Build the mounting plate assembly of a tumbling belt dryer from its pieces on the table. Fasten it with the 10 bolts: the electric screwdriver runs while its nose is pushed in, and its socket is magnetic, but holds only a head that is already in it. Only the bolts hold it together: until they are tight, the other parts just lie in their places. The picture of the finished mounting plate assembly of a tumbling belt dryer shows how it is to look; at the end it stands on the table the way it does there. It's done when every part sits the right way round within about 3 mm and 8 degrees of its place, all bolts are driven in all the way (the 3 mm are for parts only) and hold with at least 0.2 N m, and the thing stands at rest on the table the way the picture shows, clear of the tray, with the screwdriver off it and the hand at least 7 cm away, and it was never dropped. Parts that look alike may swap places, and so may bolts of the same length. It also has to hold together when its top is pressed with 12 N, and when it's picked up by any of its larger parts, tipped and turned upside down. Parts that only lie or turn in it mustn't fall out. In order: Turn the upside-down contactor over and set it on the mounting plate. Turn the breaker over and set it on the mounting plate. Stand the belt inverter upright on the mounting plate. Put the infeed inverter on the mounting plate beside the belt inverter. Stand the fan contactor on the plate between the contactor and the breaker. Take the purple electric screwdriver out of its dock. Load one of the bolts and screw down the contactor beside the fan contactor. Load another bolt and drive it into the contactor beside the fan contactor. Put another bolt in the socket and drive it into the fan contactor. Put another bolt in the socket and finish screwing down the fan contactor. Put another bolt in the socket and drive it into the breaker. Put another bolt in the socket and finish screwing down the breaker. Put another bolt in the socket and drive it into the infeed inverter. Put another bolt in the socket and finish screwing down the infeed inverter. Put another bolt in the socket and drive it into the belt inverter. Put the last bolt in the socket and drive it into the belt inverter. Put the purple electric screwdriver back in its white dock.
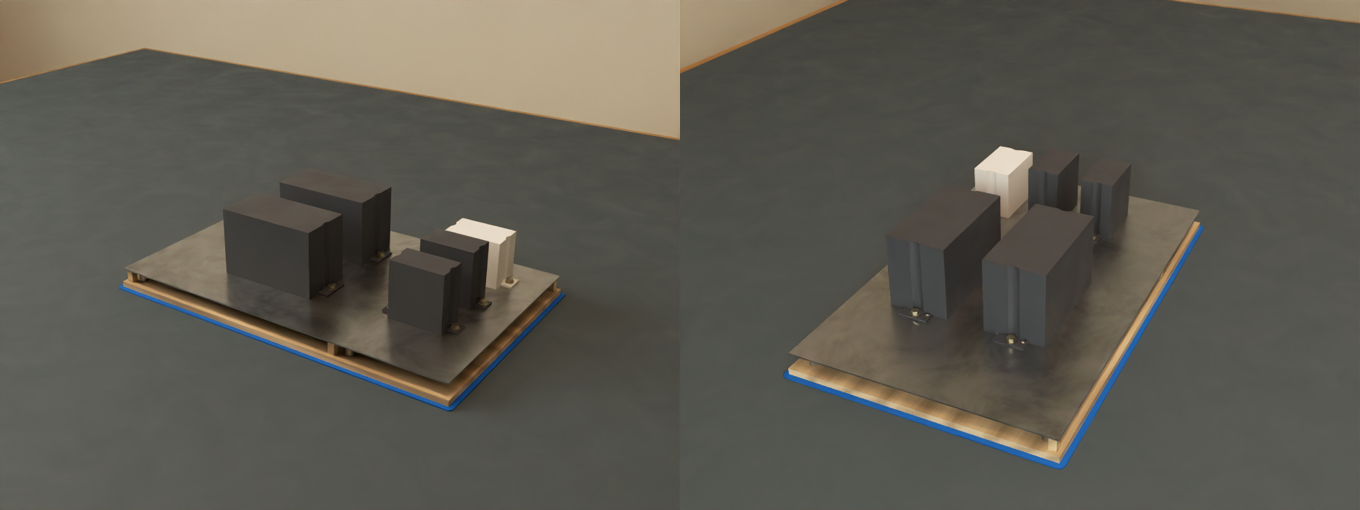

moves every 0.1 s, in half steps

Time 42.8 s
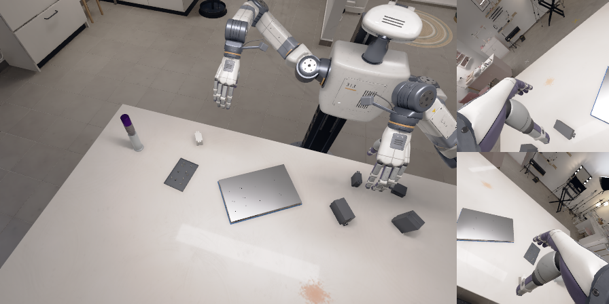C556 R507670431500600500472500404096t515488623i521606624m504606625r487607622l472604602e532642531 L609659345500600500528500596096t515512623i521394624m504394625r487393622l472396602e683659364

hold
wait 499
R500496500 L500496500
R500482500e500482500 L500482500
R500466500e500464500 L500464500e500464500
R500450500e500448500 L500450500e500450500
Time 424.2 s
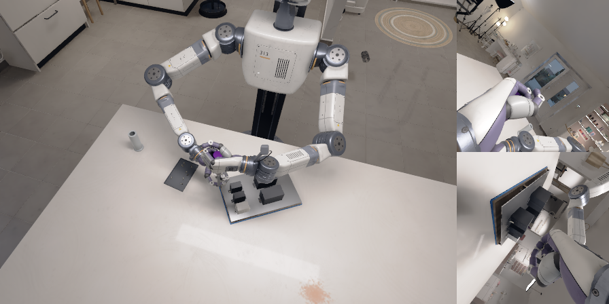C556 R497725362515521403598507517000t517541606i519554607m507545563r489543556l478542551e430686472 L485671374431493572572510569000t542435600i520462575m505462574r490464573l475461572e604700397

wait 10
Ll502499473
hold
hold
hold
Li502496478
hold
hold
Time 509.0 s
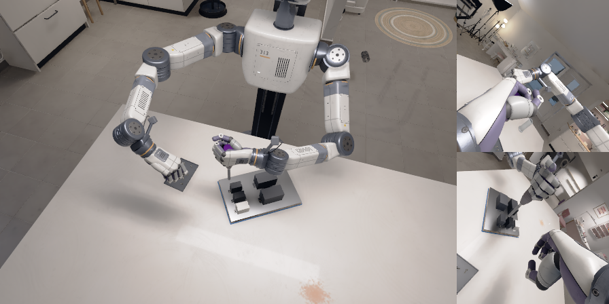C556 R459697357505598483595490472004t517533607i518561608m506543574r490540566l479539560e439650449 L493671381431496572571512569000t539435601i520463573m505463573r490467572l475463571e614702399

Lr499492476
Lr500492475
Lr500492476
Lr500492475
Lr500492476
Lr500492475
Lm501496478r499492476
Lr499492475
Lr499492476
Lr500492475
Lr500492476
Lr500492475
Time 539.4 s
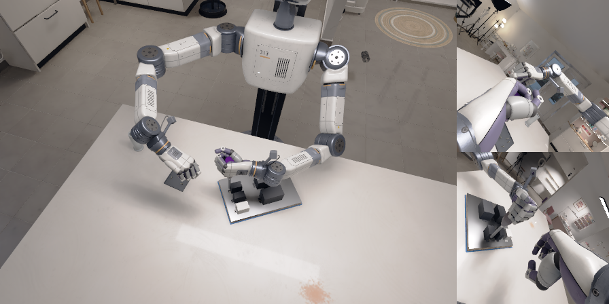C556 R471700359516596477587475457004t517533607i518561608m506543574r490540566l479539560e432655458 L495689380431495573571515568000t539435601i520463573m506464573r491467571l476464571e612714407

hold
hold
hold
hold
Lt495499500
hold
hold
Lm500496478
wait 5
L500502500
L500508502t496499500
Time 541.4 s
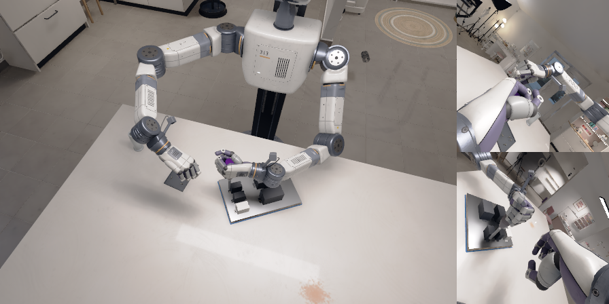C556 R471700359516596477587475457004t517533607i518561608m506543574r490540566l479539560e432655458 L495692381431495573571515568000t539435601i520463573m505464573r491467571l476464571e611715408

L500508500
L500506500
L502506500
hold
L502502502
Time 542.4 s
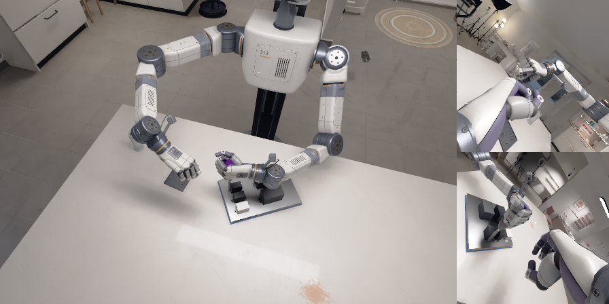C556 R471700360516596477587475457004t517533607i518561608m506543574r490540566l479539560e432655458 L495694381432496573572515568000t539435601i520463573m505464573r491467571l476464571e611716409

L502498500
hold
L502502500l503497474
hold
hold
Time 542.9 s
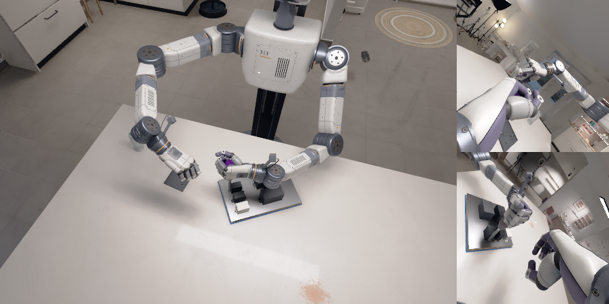C556 R471700360516596477587475457004t517533607i518561608m506543574r490540566l479539560e432655458 L495694381432496573572515568000t539435601i520463573m505464573r491467571l476464571e611716409

hold
hold
Lt495499500
hold
hold
Lm501495478
Ll502497475
Lt496499501
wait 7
Lt495498499
hold
hold
Lm500496478
hold
hold
hold
hold
hold
hold
L502500498t496499501
hold
L500498498
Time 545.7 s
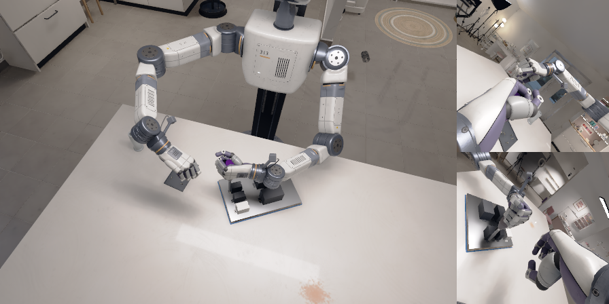C556 R471700360516596477587475457004t517533607i518561608m506543574r490540566l479539560e432655458 L495694381432496573572515568000t539435601i520463573m505464573r491467571l476464571e611716409

L500498500
L500496500
L500494500
hold
hold
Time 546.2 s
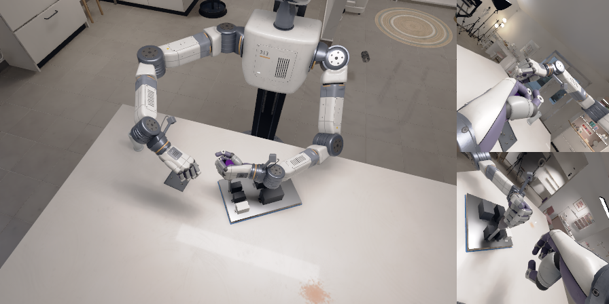C556 R471700359516596477587475457004t517533607i518561608m506543574r490540566l479539560e432655458 L495694381432495573572515568000t539435601i520463573m505464573r491467571l476464571e611716409

L500496502t495498499
hold
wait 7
Lt495499501
hold
hold
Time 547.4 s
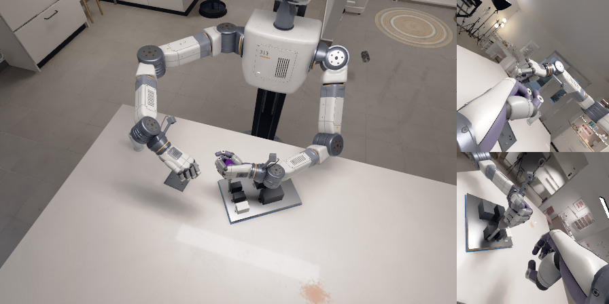C556 R471700359516596477587475457004t517533607i518561608m506543574r490540566l479539560e432655458 L495693381432495573572515568000t539435601i520463573m505464573r491467571l476464571e611716409

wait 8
Lt496498499
hold
hold
hold
hold
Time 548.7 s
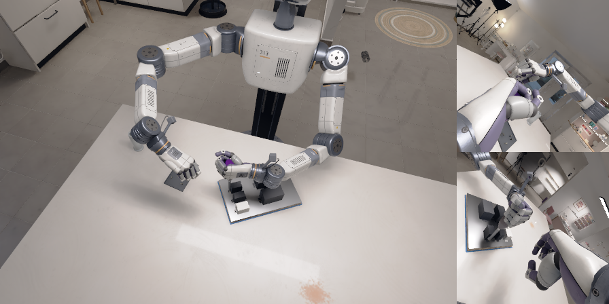C556 R471700359516596477587475457004t517533607i518561608m506543574r490540566l479539560e432655458 L495693381432495573572515568000t539434601i520463573m505464573r491467571l476464571e611716409

hold
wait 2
L498500500
L496500498t495499500
L498502500
L500502500
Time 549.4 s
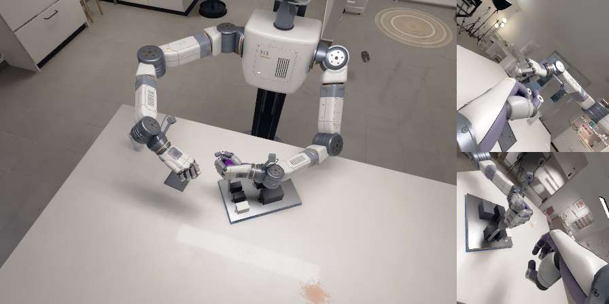C556 R471700359516596477587475457004t517533607i518561608m506543574r490540566l479539560e432655458 L495694381432495573572515568000t539434601i520463573m505464573r491467571l476464571e611716409

L502504500
Lt496499501l503497474
L500502500
L498502502
L498504500
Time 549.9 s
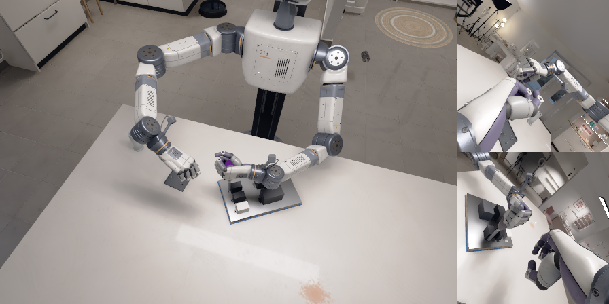C556 R471700359516596477587475457004t517533607i518561608m506543574r490540566l479539560e432655458 L495695381432495573571515568000t539435601i520463573m505464573r491467571l476464571e610716410

L498504500
L498504498
L498506500
L498506502
L498504504
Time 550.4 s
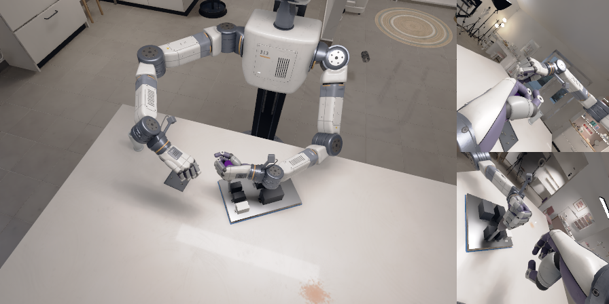C556 R471700360516596477587475457004t517533607i518561608m506543574r490540566l479539560e432655458 L494695381431496573572515568000t539435601i520463573m505464573r491468571l476464571e610716409

L502504504
L506504502
L506504498
L504500494t495498499l502497475
L500496496
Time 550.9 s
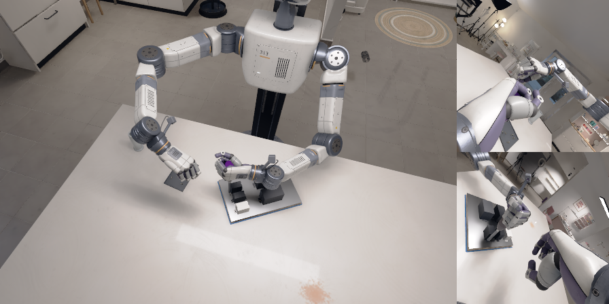C556 R471700359516596477587475457004t517533607i518561608m506543574r490540566l479539560e432655458 L495696380432496573572515568000t539435601i520463573m505464573r491468571l476464571e610717410

L496496500
hold
L496498504m501495478
hold
L502498504500500500500
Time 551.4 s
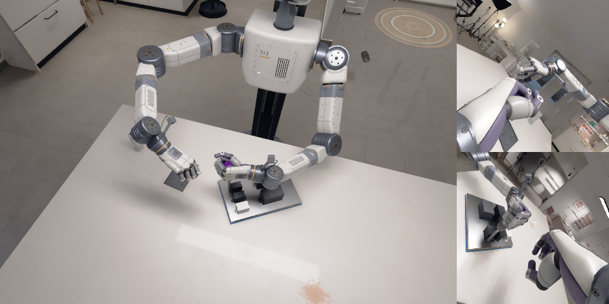C556 R471700359516596477587475457004t517533607i518561608m506543574r490540566l479539560e432655458 L494696381431496573572515568000t539434601i520463573m506464573r491468571l476464571e610717410

L504498502
hold
L500500500
hold
Lt496499501
hold
Lm500495478
hold
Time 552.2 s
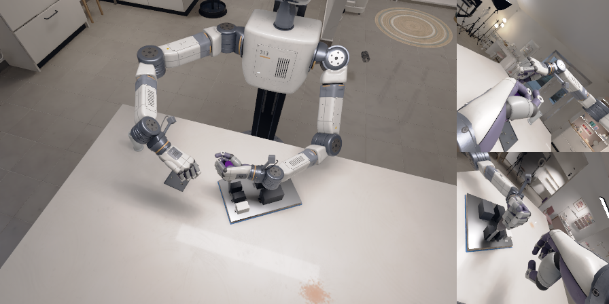C556 R471700359516596477587475457004t517533607i518561608m506543574r490540566l479539560e432655458 L495696381432495573572515568000t539435601i520463573m505464573r491468571l476464571e610717410

hold
hold
Lt495498499
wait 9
L500500500
hold
Ll503497474
hold
hold
hold
hold
hold
hold
Li500494479
Lt496499501
hold
hold
Ll502497475
hold
Lt496498499
hold
L500502502
L500506502
L500508500i501495479
hold
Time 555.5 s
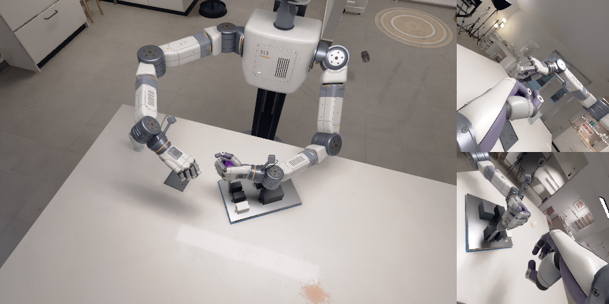C556 R471700360516596477587475457004t517533607i518561608m506543574r490540566l479539560e432655458 L495696381432496573572515568000t539435601i520464573m505464573r491468571l476464571e610717410

hold
L500508500
hold
hold
hold
L500508498t495498500
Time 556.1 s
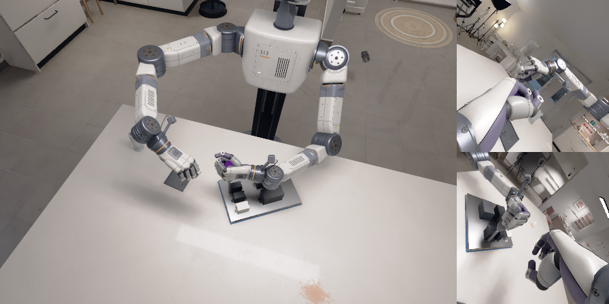C556 R471700360516596477587475457004t517533607i518561608m506543574r490540566l479539560e432655458 L495697381432496573572516568000t539435601i520464573m505464573r491468571l476464571e610717410

hold
hold
L500508500
hold
hold
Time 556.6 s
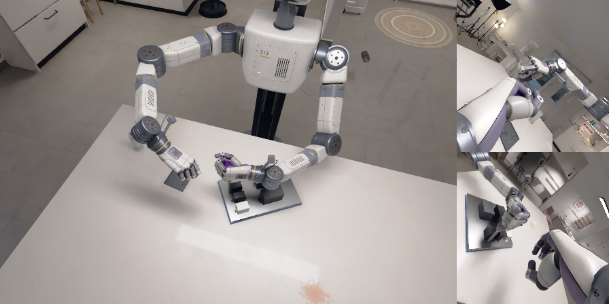C556 R471700360516596477587475457004t517533607i518561608m506543574r490540566l479539560e432655458 L495697381432496573572516568000t539435601i520464573m505464573r491468571l476464571e610717410

L500508498
hold
Ll503497474
hold
L502508500
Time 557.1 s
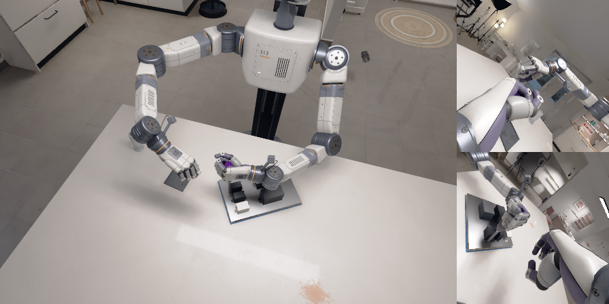C556 R471700360516596477587475457004t517533607i518561608m506543574r490540566l479539560e432655458 L495697381432496573572515568000t539435601i520464573m505464573r491468571l476464571e610717410

hold
hold
L500508498t496498499
hold
hold
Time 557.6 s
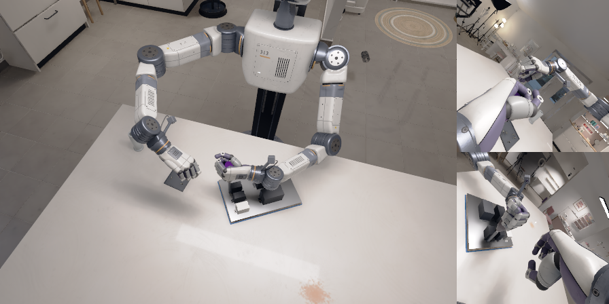C556 R471700360516596477587475457004t517533607i518561608m506543574r490540566l479539560e432655458 L495697381432496573572516568000t539435601i520464573m505464573r491468571l476464571e610717411

L500508500
Ll502497474
hold
hold
hold
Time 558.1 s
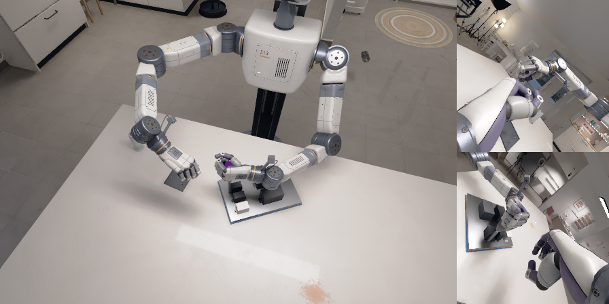C556 R471700360516596477587475457004t517533607i518561608m506543574r490540566l479539560e432655458 L495697381432497573572516568000t539435601i520464573m505464573r491468571l476464571e610717411

hold
L500508498e423560575
hold
hold
hold
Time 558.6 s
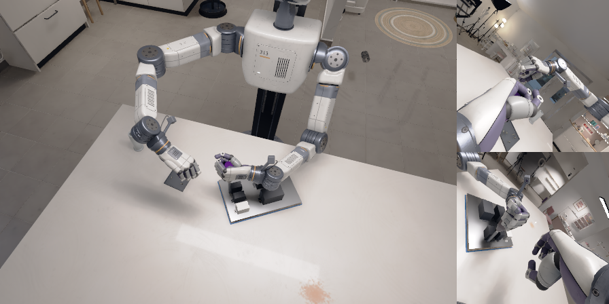C556 R471700360516596477587475457004t517533607i518561608m506543574r490540566l479539560e432655458 L495697381431497573572516568000t539434601i520464573m505464573r491468571l476465571e600724419

Lt495499500
hold
hold
L500510500
hold
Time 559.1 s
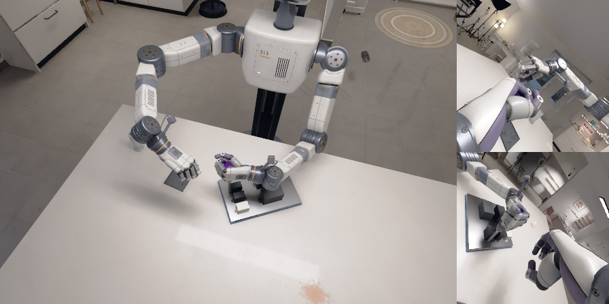C556 R471700360516596477587475457004t517533607i518561608m506543574r490540566l479539560e432655458 L495698381432496573572516568000t538435601i520464573m505464573r491468571l476465571e600724419

Lt496499501
hold
hold
hold
hold
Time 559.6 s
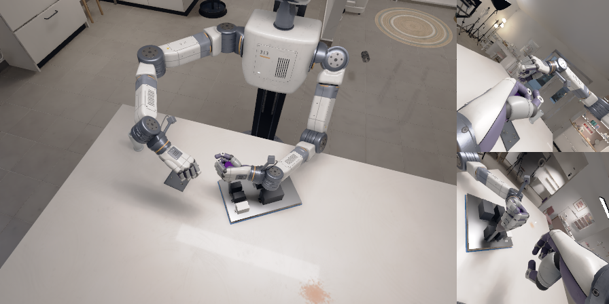C556 R471700360516596477587475457004t517533607i518561608m506543574r490540566l479539560e432655458 L495698381432497573572516568000t539435602i520464573m505464573r491468571l476465571e600725420

Le482510518
L500508500504500500500
Lt495498499
hold
hold
